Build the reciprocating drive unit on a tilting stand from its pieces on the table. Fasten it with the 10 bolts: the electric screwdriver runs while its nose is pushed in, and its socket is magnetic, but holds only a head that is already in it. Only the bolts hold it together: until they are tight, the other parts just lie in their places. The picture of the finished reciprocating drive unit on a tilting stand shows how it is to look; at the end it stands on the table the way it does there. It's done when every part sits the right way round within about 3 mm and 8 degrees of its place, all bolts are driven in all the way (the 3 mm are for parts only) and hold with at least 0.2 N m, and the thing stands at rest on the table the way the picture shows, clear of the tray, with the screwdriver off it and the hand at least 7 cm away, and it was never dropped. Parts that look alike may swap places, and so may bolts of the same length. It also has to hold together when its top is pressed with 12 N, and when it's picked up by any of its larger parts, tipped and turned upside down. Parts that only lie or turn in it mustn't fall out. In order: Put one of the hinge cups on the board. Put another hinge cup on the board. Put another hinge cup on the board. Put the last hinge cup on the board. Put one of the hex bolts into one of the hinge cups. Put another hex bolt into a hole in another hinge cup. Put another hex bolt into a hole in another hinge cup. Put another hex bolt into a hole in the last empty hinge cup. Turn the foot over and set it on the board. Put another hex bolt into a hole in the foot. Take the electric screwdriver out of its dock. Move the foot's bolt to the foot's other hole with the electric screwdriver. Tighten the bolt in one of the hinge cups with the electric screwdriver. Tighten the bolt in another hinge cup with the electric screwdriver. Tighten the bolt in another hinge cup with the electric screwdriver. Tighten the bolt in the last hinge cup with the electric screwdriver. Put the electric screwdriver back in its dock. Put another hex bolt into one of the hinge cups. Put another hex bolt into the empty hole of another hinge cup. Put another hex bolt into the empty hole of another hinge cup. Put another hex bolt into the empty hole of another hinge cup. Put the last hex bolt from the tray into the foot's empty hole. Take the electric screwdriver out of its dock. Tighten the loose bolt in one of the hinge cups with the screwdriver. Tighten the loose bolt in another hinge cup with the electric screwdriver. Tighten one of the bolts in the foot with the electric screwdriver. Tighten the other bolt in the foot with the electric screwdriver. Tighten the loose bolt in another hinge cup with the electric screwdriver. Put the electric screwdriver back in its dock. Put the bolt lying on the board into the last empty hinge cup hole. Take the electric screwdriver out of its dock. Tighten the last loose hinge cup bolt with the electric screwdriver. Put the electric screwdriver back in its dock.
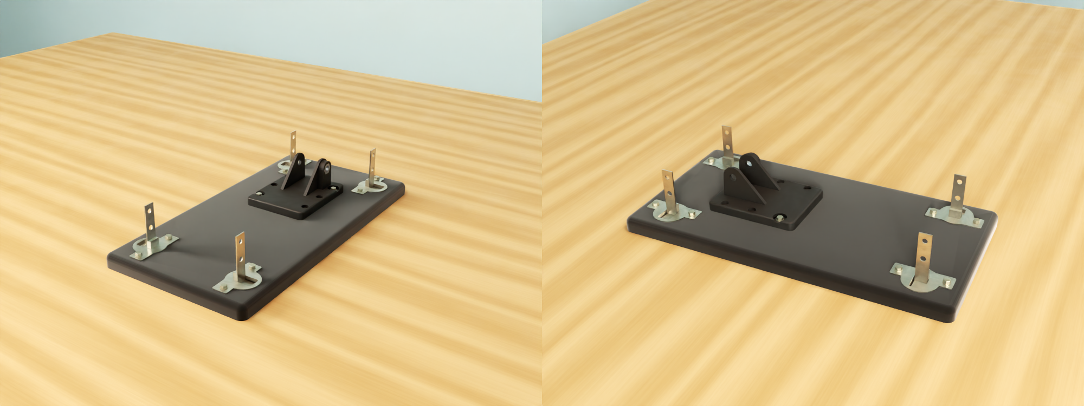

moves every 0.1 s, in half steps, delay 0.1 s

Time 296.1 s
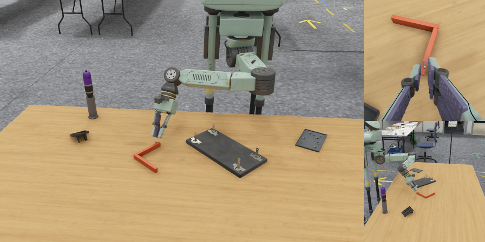C531 R477685540469570436412504547012e582635554

R505502512442496533500
R504504509447496530500
R502508507452498527500
R500514500467498519500
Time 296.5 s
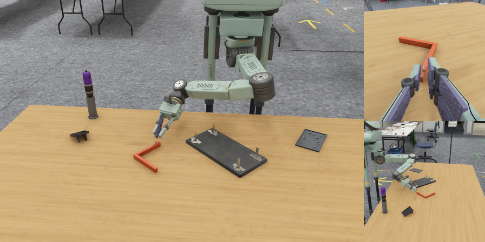C531 R478687542458531415410500544012e581642553

R497520495481498510500
R497516489493498502500
R498514491
hold
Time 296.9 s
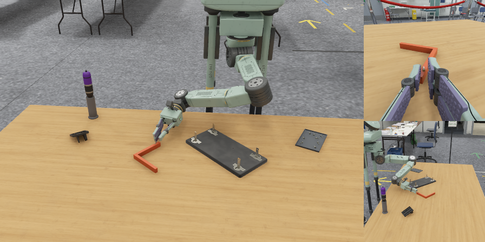C531 R477690541458526413410500543012e578645553

R499502498
hold
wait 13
R499502496500502500500
R498502491
